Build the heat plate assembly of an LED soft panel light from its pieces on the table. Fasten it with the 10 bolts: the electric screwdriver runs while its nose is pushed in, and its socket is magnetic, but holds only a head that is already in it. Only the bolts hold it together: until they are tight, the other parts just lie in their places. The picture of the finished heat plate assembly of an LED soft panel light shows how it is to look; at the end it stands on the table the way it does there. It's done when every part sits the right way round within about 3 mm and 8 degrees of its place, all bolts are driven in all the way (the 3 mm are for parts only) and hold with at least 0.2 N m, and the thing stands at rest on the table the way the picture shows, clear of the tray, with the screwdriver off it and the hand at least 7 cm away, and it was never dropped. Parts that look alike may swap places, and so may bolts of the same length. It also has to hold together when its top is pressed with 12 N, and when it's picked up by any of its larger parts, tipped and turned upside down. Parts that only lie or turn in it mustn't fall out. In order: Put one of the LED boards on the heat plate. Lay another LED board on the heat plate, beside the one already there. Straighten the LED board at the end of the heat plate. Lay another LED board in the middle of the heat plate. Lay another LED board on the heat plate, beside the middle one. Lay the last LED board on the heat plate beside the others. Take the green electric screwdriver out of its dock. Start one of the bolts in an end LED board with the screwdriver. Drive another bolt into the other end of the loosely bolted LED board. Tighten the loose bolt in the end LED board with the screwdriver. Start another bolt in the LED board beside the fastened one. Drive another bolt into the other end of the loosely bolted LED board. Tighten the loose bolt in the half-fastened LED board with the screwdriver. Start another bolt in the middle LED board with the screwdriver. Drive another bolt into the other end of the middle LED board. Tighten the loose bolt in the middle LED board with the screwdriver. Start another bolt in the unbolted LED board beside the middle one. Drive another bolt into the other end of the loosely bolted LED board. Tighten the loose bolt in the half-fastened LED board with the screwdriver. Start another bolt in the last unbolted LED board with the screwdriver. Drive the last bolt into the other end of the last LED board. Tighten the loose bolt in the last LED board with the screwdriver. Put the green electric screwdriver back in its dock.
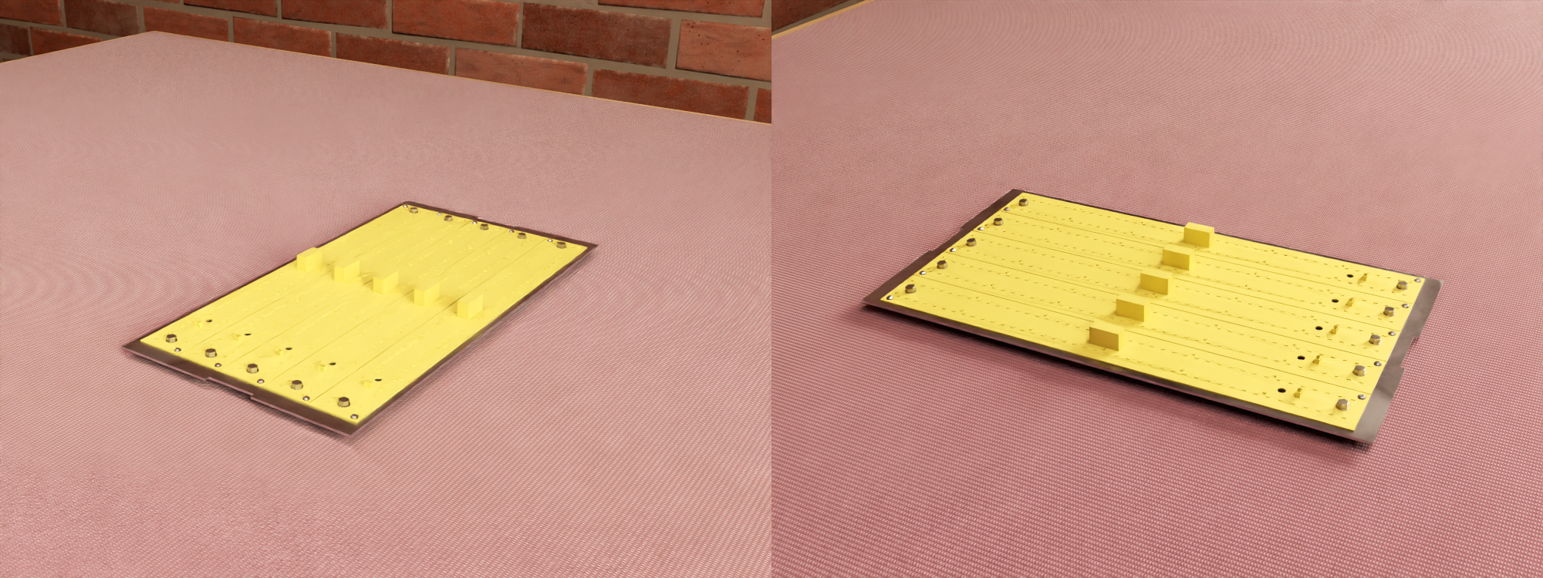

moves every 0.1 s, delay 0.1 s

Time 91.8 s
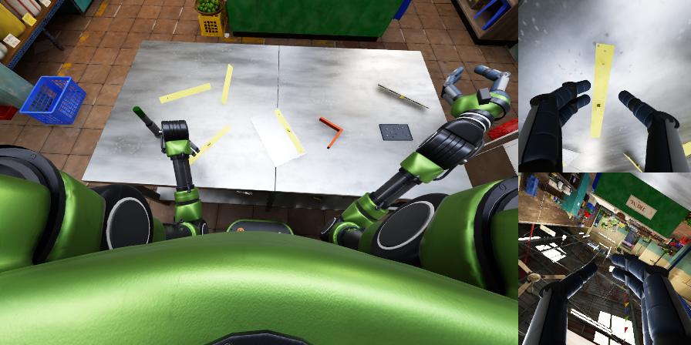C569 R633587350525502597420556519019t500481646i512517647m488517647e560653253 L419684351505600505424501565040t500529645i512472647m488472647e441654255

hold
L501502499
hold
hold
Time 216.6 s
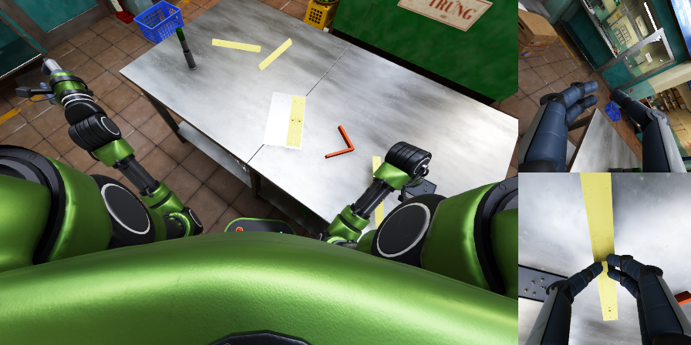C568 R611664303500600500402500518004t500489645i512511647m488510647e552653245 L353591356416517552523425562020t500519645i512482647m488482647e436652263

B543555501
B544557501
B545558501
B545558501
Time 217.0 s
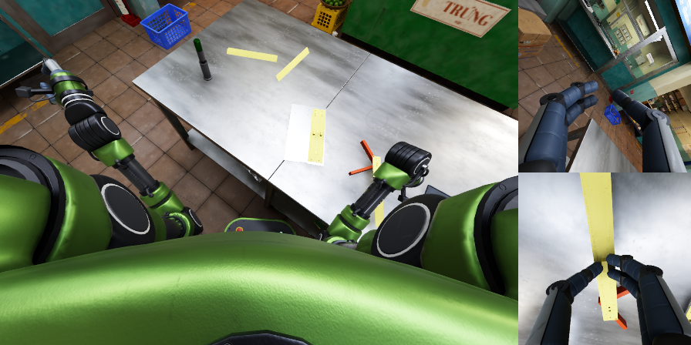C569 R612666300500600499402500520004t500489645i512511647m488510647e553655242 L355593357417517553524425562020t500519645i512482647m488482647e437654262

B545558501
B544557501
B543555501
B541553501
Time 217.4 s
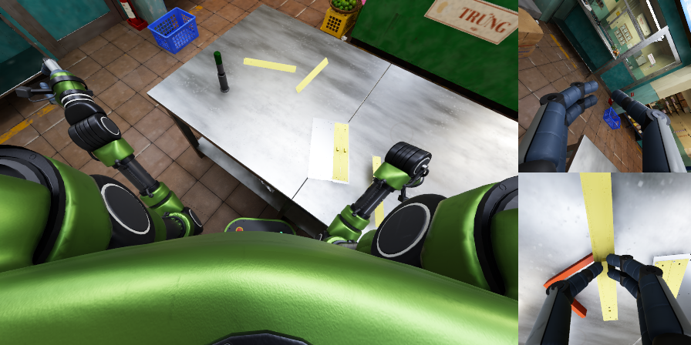C569 R610665301500600499402500519004t500489645i512511647m488510647e552654243 L353593357417517553524425562020t500519645i512482647m488482647e436654262

B539550501
B536546501
B533542501
B529537501
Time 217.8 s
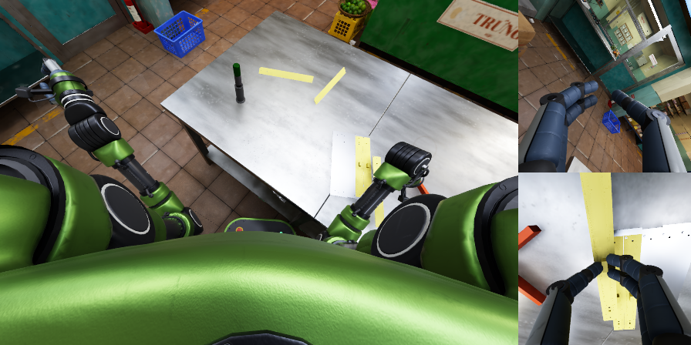C568 R613664302500600499402500518004t500489645i512511647m488510647e555653244 L355592356416518552523425562020t500519645i512482647m488482647e439653263

B525532501
B520527501
B516521500
B511515500
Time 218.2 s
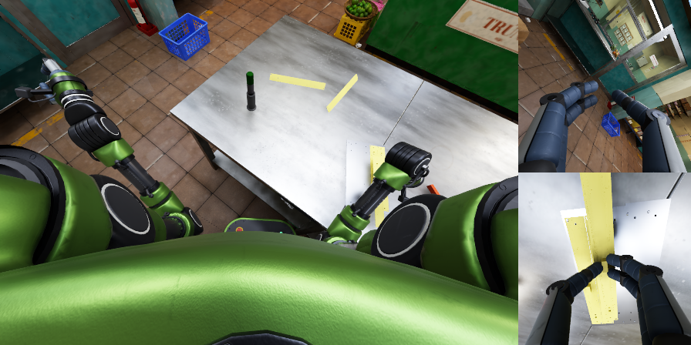C569 R611661300500600499402500519004t500489645i512511647m488510647e551650243 L354589356417517553524425562020t500519645i512482647m488482647e435649262

B507508500
hold
hold
hold
